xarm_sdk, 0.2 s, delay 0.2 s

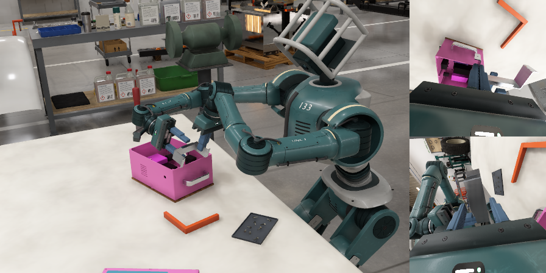R 491 -55 227, -55 76 -34, 27 -22 -94, 53. L 429 -62 219, 29 -23 -93, 79 61 9, 1. Base. Camera 703 1341 833, -19 -91 -38, -97 22 -5
right.set_servo_cartesian([491.1, -55.2, 227.1, -110.2, -4.8, 37.8])
right.set_gripper_position(406)
left.set_servo_cartesian([428.7, -61.8, 219.1, 174.3, 20.6, 125.7])
left.set_gripper_position(5)
base.move(0.0, 0.0, 0.0)

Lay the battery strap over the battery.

right.set_servo_cartesian([490.8, -55.2, 226.8, -110.2, -4.8, 37.8])
right.set_gripper_position(97)
left.set_servo_cartesian([428.3, -61.9, 218.6, 174.2, 20.6, 125.7])
left.set_gripper_position(0)
base.move(0.0, -0.2, 0.0)
